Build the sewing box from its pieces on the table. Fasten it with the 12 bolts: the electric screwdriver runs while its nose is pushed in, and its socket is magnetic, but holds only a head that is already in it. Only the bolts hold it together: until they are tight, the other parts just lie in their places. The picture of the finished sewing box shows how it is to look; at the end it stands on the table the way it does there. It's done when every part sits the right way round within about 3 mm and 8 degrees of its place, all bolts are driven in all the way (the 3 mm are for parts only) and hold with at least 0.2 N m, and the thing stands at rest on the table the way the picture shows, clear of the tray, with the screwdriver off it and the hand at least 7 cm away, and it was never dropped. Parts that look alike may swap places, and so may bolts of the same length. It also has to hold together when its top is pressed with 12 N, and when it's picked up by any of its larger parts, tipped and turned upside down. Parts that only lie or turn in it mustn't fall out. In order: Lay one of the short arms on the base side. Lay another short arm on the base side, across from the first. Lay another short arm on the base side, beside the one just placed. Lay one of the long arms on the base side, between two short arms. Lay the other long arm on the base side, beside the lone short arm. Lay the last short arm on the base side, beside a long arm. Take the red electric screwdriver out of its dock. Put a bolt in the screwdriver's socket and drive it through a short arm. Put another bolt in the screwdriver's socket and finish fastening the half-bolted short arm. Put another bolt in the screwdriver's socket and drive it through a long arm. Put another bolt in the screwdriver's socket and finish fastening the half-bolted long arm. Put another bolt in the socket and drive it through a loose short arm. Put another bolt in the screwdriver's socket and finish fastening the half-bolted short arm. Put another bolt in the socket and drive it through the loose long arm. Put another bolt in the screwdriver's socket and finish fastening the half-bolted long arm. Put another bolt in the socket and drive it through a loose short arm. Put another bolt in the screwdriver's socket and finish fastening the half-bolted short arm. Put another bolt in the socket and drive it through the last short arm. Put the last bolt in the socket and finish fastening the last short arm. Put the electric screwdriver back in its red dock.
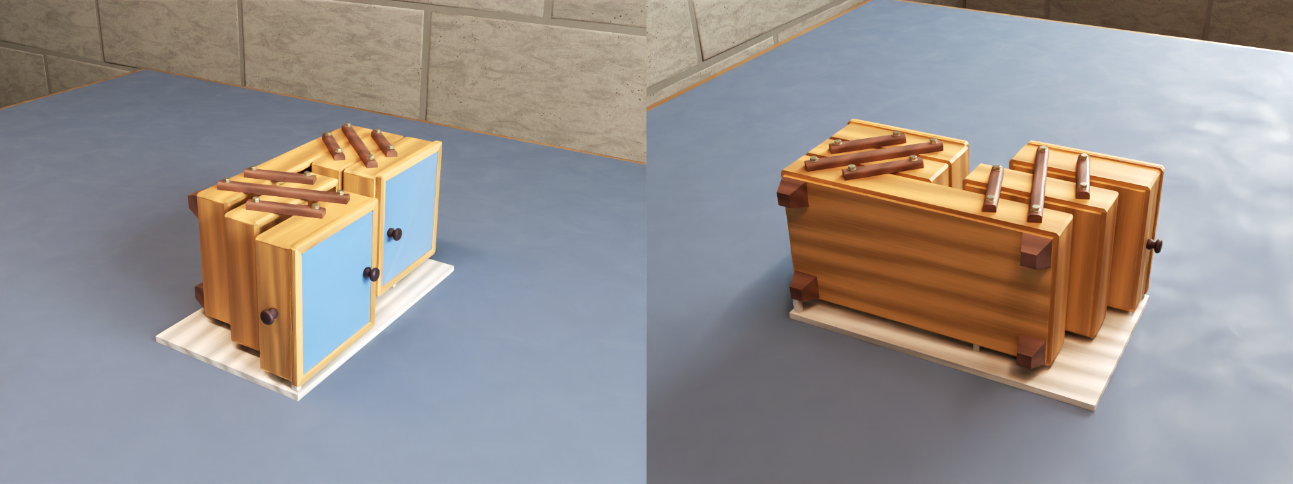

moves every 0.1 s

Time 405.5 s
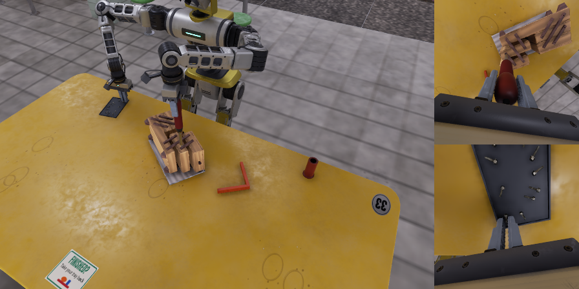C547 R377752566500600500403500526007e363658625 L465671451500600500514500599035e531634475

L500501501
R500502501500500500492 L500502500
L500502500
R499502501500500500500 L500502500
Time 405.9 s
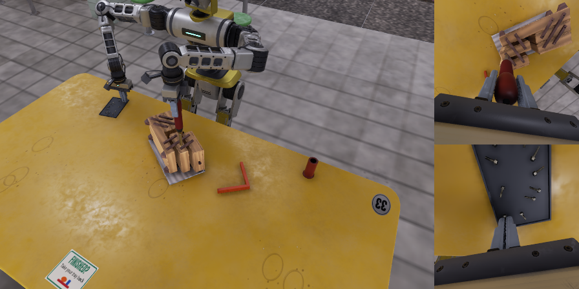C547 R377752566500600500403500526001e363658625 L465672451500600500514500599035e531634475

L500503500
L500504500
hold
L499504500
